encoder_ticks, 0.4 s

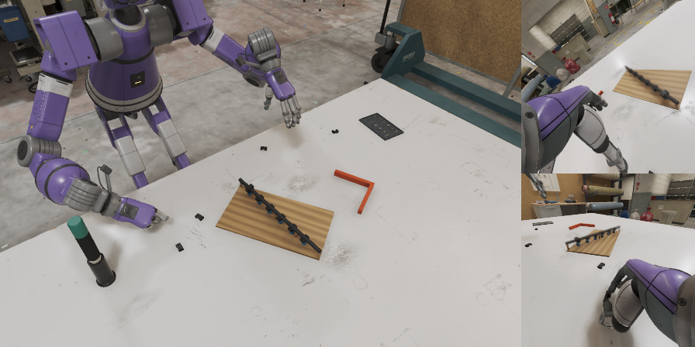R joints 48 38 -14 93 78 -72 -7, 495 -182 777, -27 46 -85, 87 49 -2, 9, tips 17 30 106, 18 64 107, 6 45 63, -10 43 56. L joints 62 40 -7 125 40 -107 27, 500 262 948, 0 0 -100, -100 0 0, 96, tips 15 12 123, 21 -106 124, 4 -106 125, -13 -107 122. Torso joints 369. Base. Camera 1214 -354 1596, -57 44 -69, 61 80 1
2596,2480,1894,3109,2935,1228,1964,9,17,30,106,18,64,107,6,45,63,-10,43,56,2751,2501,1969,3469,2505,832,2361,96,15,12,123,21,-106,124,4,-106,125,-13,-107,122,369,0,0,2048

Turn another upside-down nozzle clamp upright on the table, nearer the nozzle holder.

2608,2454,1885,3051,2950,1236,1916,0,17,34,105,18,59,105,6,45,63,-10,43,56,2750,2501,1969,3469,2506,833,2360,96,15,12,123,21,-106,124,4,-106,125,-13,-107,122,369,0,0,2048
